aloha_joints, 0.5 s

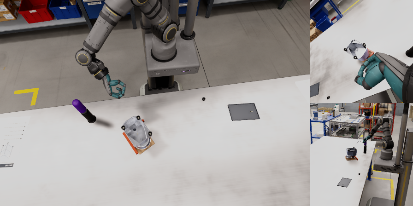R joints 55 21 -6 108 46 75 -16, 352 -199 226, 9 91 -40, 67 -35 -66, 0, tips 15 32 86, 17 42 86, 5 37 59. Torso joints 538. Base. Camera 757 -80 870, -46 0 -89, 9 100 -4
[0.957, 0.368, -0.098, 1.880, 0.803, 1.303, -0.282, 0.00, 0.015, 0.032, 0.086, 0.017, 0.042, 0.086, 0.005, 0.037, 0.059, 0.538, 0.000, 0.000, 0.000]

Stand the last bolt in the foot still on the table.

[0.624, 0.161, 0.018, 2.043, 0.474, 1.116, 0.085, 0.08, 0.015, 0.026, 0.090, 0.015, 0.053, 0.091, 0.005, 0.037, 0.062, 0.538, 0.000, 0.000, 0.000]
